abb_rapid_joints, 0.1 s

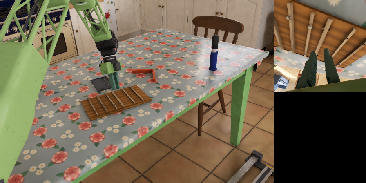R joints 6 53 88 -13 59 -61, 872 -134 52, -36 -16 -92, 85 -47 -25, 18. Torso joints 609. Base. Camera -150 -360 633, 86 10 -50, 8 -99 -7
MoveAbsJ [6.1,53.2,88.2,-12.8,59.4,-60.8], vmax, fine, tool0;
g_MoveTo 18.0;
Set_torso [609.0];
Set_base [0.0,0.0,0.0];

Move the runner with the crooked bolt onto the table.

MoveAbsJ [5.1,54.2,87.1,-16.8,64.1,-49.8], vmax, fine, tool0;
